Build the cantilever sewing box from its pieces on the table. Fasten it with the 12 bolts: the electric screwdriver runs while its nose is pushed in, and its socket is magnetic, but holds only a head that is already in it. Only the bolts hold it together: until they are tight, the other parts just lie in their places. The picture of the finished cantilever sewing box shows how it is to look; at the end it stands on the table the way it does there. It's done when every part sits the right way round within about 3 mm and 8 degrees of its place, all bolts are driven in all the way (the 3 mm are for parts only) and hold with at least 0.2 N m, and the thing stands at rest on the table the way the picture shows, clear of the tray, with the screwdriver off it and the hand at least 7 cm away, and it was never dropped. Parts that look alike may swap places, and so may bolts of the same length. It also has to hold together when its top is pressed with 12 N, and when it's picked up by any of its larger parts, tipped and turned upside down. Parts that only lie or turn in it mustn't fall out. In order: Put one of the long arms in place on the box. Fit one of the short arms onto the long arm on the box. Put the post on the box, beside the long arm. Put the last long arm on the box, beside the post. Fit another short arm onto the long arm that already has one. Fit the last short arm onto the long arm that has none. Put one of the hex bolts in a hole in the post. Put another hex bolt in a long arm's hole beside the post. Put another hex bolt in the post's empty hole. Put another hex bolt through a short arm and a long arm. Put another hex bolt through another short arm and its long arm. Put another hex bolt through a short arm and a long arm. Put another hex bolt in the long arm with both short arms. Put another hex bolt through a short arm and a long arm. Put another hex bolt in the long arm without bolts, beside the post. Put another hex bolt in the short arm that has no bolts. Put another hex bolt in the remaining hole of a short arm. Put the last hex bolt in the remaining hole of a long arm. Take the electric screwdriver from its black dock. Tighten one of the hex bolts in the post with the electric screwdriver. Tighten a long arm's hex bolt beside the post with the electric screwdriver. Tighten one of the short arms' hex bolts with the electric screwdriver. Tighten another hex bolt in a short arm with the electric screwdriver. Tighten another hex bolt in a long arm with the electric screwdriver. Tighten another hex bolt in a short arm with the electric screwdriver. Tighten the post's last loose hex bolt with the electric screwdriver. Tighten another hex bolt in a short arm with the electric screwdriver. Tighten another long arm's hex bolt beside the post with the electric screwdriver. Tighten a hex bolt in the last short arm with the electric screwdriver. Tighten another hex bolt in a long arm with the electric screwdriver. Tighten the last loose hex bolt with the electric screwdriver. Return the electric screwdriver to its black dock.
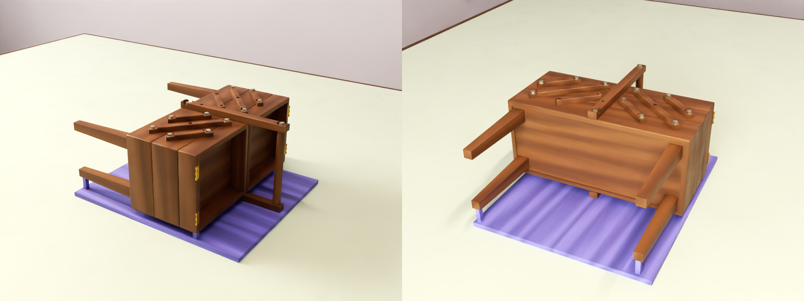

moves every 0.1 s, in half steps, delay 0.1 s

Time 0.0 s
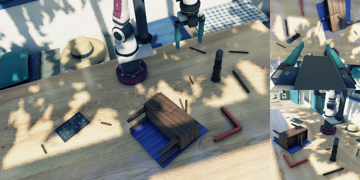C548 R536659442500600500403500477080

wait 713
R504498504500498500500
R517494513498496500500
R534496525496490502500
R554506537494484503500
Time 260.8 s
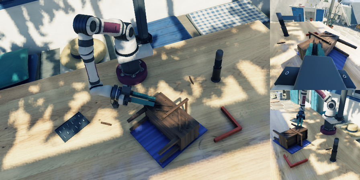C548 R495704412595527484484498401016

R460494498457454510500
R453508496451446512500
R453516494451444514500
R451520494451444516500
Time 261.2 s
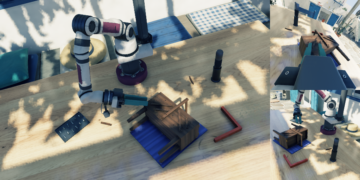C548 R487704411594533506517469406022

R449524496451444516500
R450526498451444518500
R450528500453444518500
R450526498454444520500
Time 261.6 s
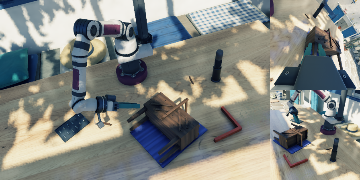C548 R476709410582550528556445437022

R452526498454444520500
R452526498456442520500
R448528499458442520500
R446528499458442522500
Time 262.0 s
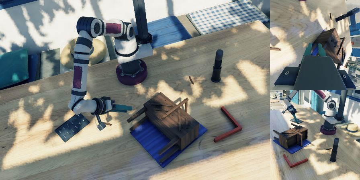C548 R465715409559572538580442486022

R446528501458440522500
R446530501460440522500
R446532501462440519500
R448532501462438519500
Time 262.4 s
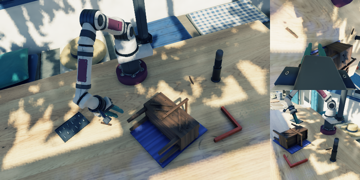C548 R452722409528591531581460544022

R448534503462436519500
R444536503462436519500
R444538503463438517500
R450542504467442515500
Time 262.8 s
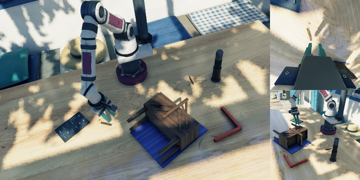C548 R442729409507599514557484580022

R464542505477454510500
R480538504486476505500
R494530503494492503500
R498520500
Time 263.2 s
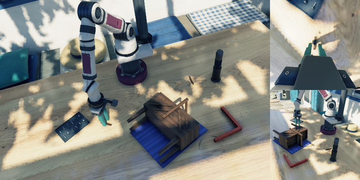C548 R435737409500600500534500594022

R500512500
hold
hold
hold
hold
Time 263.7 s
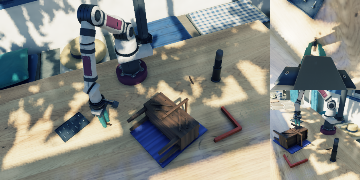C548 R435739409500600500534500594022

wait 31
R500500500500500500478
hold
hold
hold
hold
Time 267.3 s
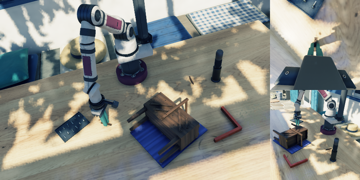C548 R435739409500600500534500594007

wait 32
R500496500
R502478500
R506456499502496500500
R524436494502486500500
R543424484502474498500
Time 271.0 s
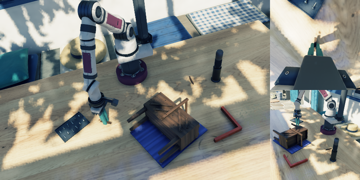C548 R436734409499600500533500594007

R560424477504460498500
R572430470504448498500
R584440468502440496500
R592448470502436496500
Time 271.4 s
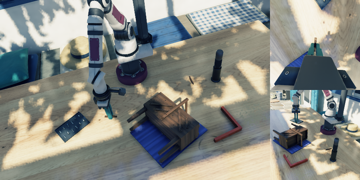C548 R448718405499600501506499600007

R596454471502434496500
R598458471502432496500
R602464475502430496500
R604470477502430496500
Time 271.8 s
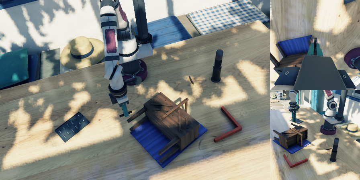C548 R468708399499600502459498591007

R604474475500430496500
R604478475498430496500
R604486475498428498500
R604496477498430498500
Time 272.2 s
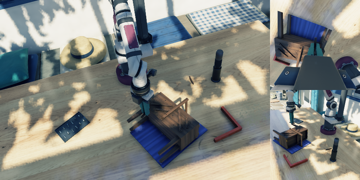C548 R490702394499600502419498559007

R599510479498436496500
R587520480498444496500
R559528485498462498500
R531532491498478498500
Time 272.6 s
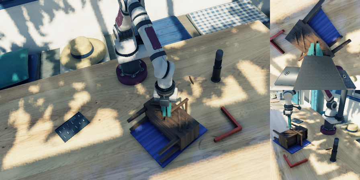C548 R512704390499600501401499513007

R512526497
R502516500
hold
R500502500
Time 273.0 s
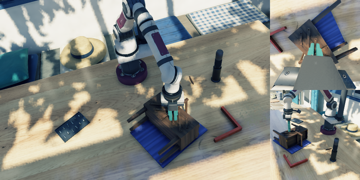C548 R514708389500600500400500507007

hold
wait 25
R500502498
R498504498
R498506500
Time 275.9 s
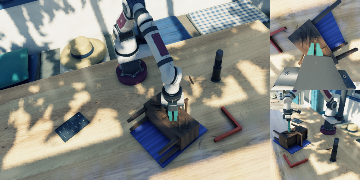C548 R514709389500600500400500507007

R500506500
hold
hold
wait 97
R500502498500500498514
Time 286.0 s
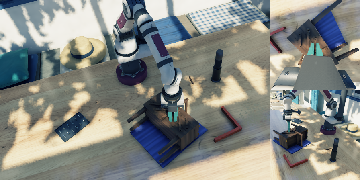C548 R514710389500600500400500507007

R500502498500500498509
hold
R500502500
R500492502
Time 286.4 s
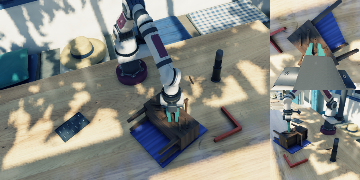C548 R514710389501600500400501507016

R502474504
R511460513502498502506
R530460540504496502500
R544470564506494501500
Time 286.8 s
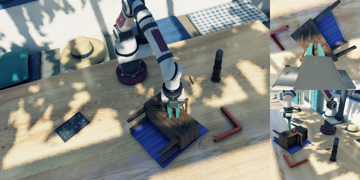C548 R516704391500600501400500506021

R552488584510490501500
R553506594512490501500
R549520598514490501500
R545526598514490501500
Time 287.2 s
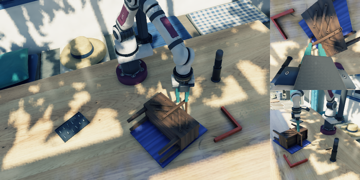C548 R526703409498600506400498499022

R541530599514490501500
R539534599514490501500
R537538597516490501500
R535542597516490501500
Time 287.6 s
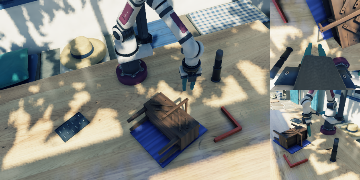C548 R535709430496599515400497491022

R533544597516490499500
R529548596516492499500
R526556592516492499500
R524562586514492499500
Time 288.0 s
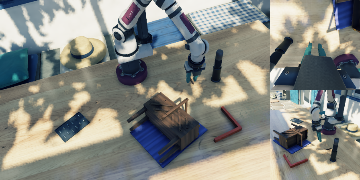C548 R542721453494596526401498483022

R519568577514492499500
R511566559512494499500
R505556534
R503542514
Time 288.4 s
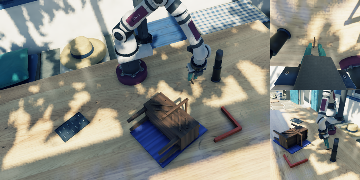C548 R545733465492594532402499479022

R500530504
R500518500
R500508500
hold
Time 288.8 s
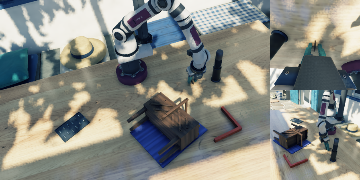C548 R545738466493594533402500479022

hold
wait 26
R500500500500500500478
hold
hold
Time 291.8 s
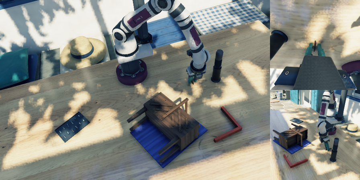C548 R545738466493594533402500479011

hold
hold
hold
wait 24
R500496498
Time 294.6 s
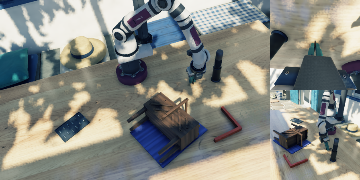C548 R545738466493594533402500479006

R498480496
R493464489500498500500
R475450470502496502500
R459446449502494502500
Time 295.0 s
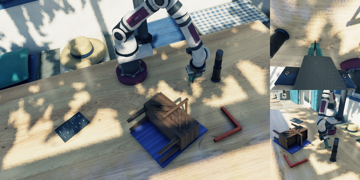C548 R544733464493594532402500478006

R448446438502492502500
R442450435500492504500
R438452433500492504500
R436454433500492504500
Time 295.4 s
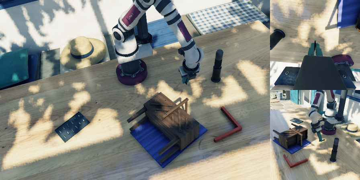C548 R533721451492594534404501474006

R434456432500490504500
R431458430498490502500
R430460432498490502500
R430464434498492502500
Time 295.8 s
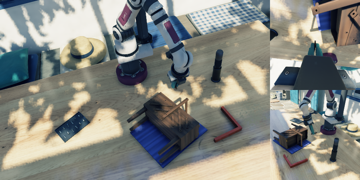C548 R519712436490594533405501468006

R434470440498492502500
R441480449496492502500
R459496466
R476508478498496502500
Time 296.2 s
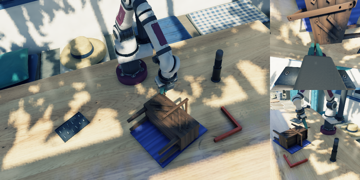C548 R506706424488594531407501463006

R489514489
R496512496
hold
R500502502
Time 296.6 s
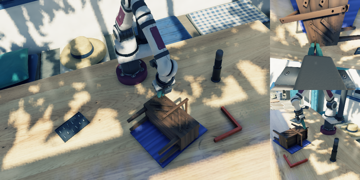C548 R503709422487594531408500462006

hold
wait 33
R500502500500500500514
R500502500500500500510
hold
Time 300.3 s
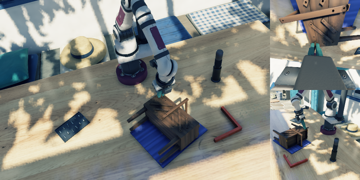C548 R503709423487594531408500462006

hold
hold
R500486500
R498468502500502496500
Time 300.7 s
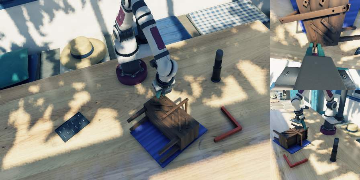C548 R503709423487594531408500462016

R494470505504506478500
R491484509508510459500
R487496511509514447500
R487500511509516443500
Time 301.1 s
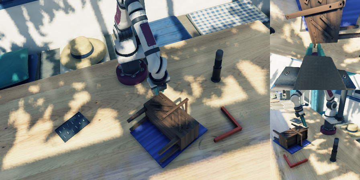C548 R502704424509594534408521467016

R487504509509516441500
R487506509509516441500
R487508511509516441500
R489510509507516441500
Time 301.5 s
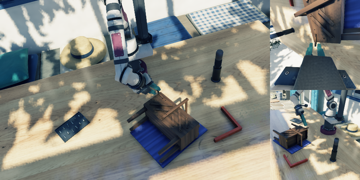C548 R499704426552577536423561481016

R489510509507516441500
R489508511507514441500
R491508509507514441500
R493510509507514441500
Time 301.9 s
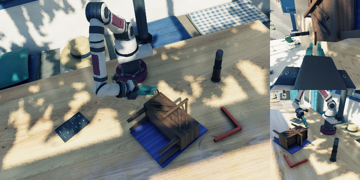C548 R496706428584544531456589493016

R497510506507514443500
R500510504506514449500
R510508505505510463500
R521504506502504480500
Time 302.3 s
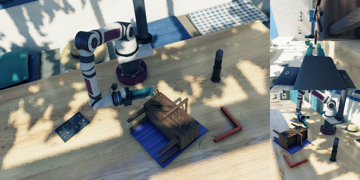C548 R495707428597509523491600500016

R520502504
R516500503
R508500501
hold
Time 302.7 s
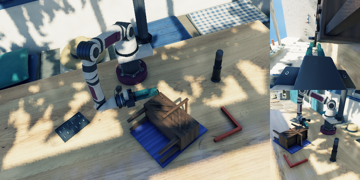C548 R499708429598500522500600501016

hold
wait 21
R502500500500502500500
hold
R502500502
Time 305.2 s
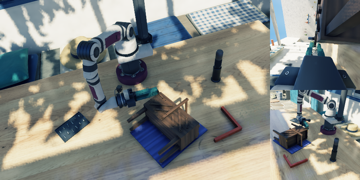C548 R500708429598500521499600501016

R502500500500500500484
hold
R500500500
hold
